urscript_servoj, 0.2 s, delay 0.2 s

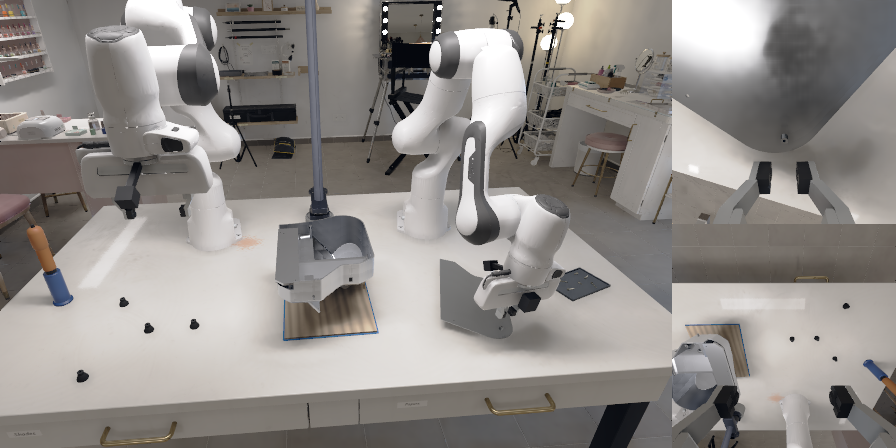R joints 5 2 2 108 0 70 7, 627 -294 386, 0 0 -100, 0 -100 0, 80. L joints -5 24 -2 131 17 29 -6, 571 416 60, -4 -13 -99, -27 96 -11, 21. Camera 1289 -27 695, -88 6 -47, 7 100 -2
servoj([0.0794, 0.0357, 0.0386, 1.8835, -0.0017, 1.2221, 0.1182]) # right
rq_move(0) # right
servoj([-0.0787, 0.4274, -0.0371, 2.2873, 0.2938, 0.4998, -0.1063]) # left
rq_move(188) # left

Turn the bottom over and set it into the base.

servoj([-0.0851, 0.4956, -0.0193, 2.2727, 0.3132, 0.4469, -0.1210]) # left
rq_move(193) # left
